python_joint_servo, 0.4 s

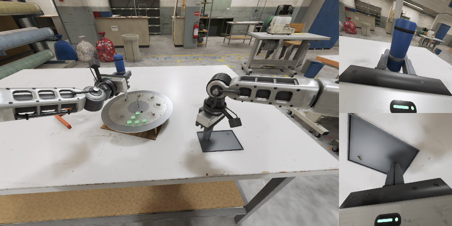R joints 90 40 -99 96 -91 82 -162, 465 -174 15, 0 0 -100, -62 79 0, 2. L joints 94 38 -112 88 -23 -38 -57, 690 146 181, 97 -26 0, -26 -97 0, 34. Torso joints 274. Base. Head -4 38. Camera 125 -6 399, 79 -6 -62, -7 -100 0
right.servo_j([1.576, 0.702, -1.720, 1.683, -1.584, 1.424, -2.825])
right.gripper.move(0.002)
left.servo_j([1.639, 0.665, -1.955, 1.539, -0.401, -0.670, -1.000])
left.gripper.move(0.034)
torso.move(0.274)
base.move(0.000, 0.000, 0.000)
head.move(-0.072, 0.665)

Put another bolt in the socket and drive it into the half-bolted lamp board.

right.servo_j([1.579, 0.703, -1.718, 1.684, -1.581, 1.428, -2.812])
right.gripper.move(0.000)
left.servo_j([1.624, 0.662, -1.952, 1.531, -0.418, -0.672, -0.990])
left.gripper.move(0.000)
